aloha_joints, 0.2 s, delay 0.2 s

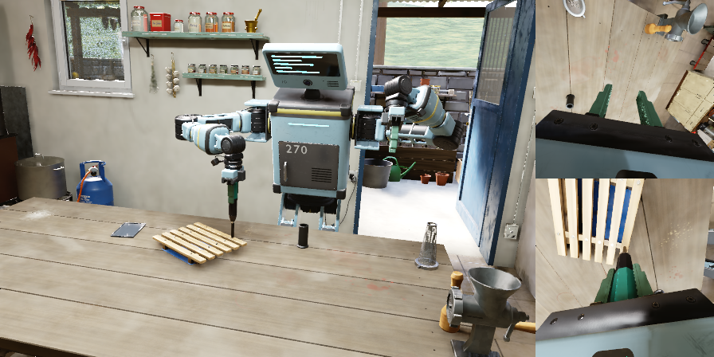R joints 106 51 -93 114 -94 85 157, 440 -231 198, 0 0 -100, -100 7 0, 29. L joints 108 63 -53 117 -94 107 140, 457 331 441, 42 0 -91, 91 0 42, 44. Torso joints 467. Base. Camera 1877 245 691, -94 -22 -26, -24 97 3
[1.883, 1.099, -0.932, 2.049, -1.642, 1.865, 2.444, 0.40, 1.844, 0.888, -1.628, 1.985, -1.639, 1.489, 2.735, 0.27, 0.467, 0.000, 0.000, 0.000]

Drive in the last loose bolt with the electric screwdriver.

[1.885, 1.096, -0.933, 2.047, -1.643, 1.866, 2.444, 0.40, 1.839, 0.887, -1.633, 1.983, -1.647, 1.485, 2.736, 0.00, 0.466, 0.000, 0.000, 0.000]
